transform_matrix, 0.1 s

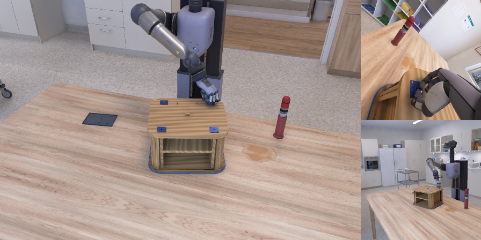R 432 182 186, 0 -1 -100, 35 94 -1, 5, tips 15 27 90, 15 52 91, 6 36 62, -8 34 55. Base. Camera 1616 436 912, -79 -25 -56, -31 95 1
matrix: -0.936 0.351 -0.003 0.432 0.351 0.936 -0.008 0.182 0.000 -0.008 -1.000 0.186; gripper: 0.005; thumb: 0.015 0.027 0.090; index: 0.015 0.052 0.091; middle: 0.006 0.036 0.062; ring: -0.008 0.034 0.055
base: 0.000 0.000 0.000

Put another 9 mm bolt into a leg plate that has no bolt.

matrix: -0.936 0.351 -0.003 0.432 0.351 0.936 -0.008 0.183 0.000 -0.008 -1.000 0.188; gripper: 0.006; thumb: 0.015 0.026 0.090; index: 0.015 0.053 0.091; ring: -0.008 0.034 0.056
